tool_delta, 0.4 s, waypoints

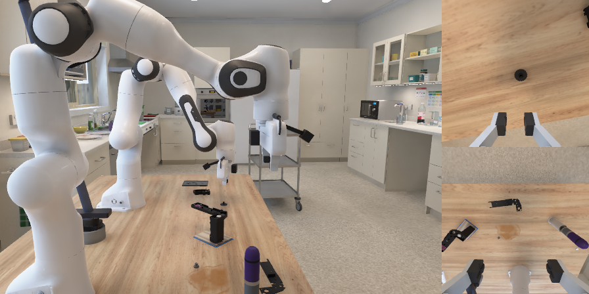R 126 171 798, 0 100 0, 5 0 -100, 80. L 21 401 1440, -1 100 0, 23 1 97, 22. Camera 524, 0 16 99, 100 0 0

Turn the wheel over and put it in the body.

R500500500 L510513570500499504500
